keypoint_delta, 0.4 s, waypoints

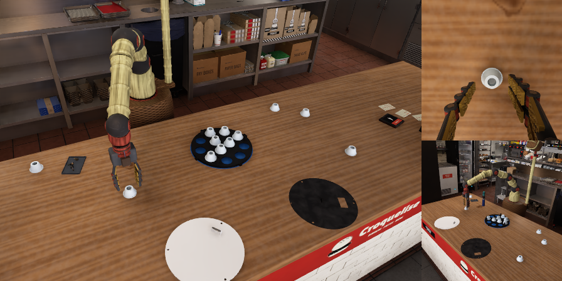R -298 924 913, 0 100 0, 88 0 47, 68. Base. Camera 988, 2 61 79, 100 -3 0

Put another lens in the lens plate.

R500533502499500501499500501
